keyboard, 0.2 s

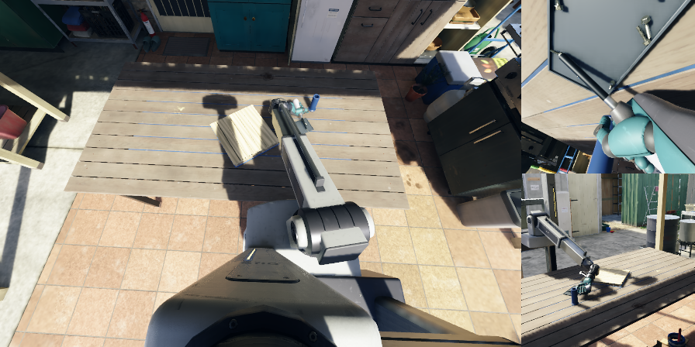R 290 824 748, 94 -19 27, 12 96 25, 0, tips 34 65 102, 18 32 74, 5 29 74, -8 26 69, -19 27 70. Base. Camera 884, 0 93 36, 100 0 0

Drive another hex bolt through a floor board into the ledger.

> a1 r6 s3 i2 e2 l5 little 1 1 -1
